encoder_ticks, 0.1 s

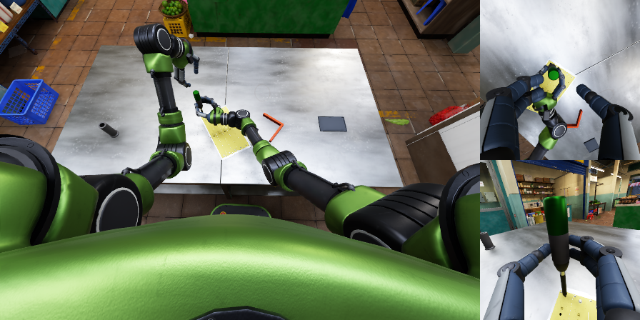R joints -27 30 43 98 -65 -19, 647 238 893, 64 77 0, 77 -64 0, 23, tips 0 -20 145, 12 20 146, -12 20 146. L joints 6 29 108 22 -93 152, 655 243 1047, 17 2 -99, 86 -50 14, 50, tips 0 34 145, 12 -33 146, -12 -32 146. Torso joints 597. Base. Camera 91 5 1576, 36 2 -93, 6 -100 0
1744,2385,2542,3165,1308,1832,23,0,-20,145,12,20,146,-12,20,146,2119,2382,3282,2298,985,3781,50,0,34,145,12,-33,146,-12,-32,146,597,0,0,2048

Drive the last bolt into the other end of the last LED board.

1743,2381,2551,3163,1309,1837,8,0,1,136,12,2,140,-12,3,140,2118,2382,3282,2298,985,3782,50,0,33,145,12,-32,146,-12,-33,146,597,0,0,2048
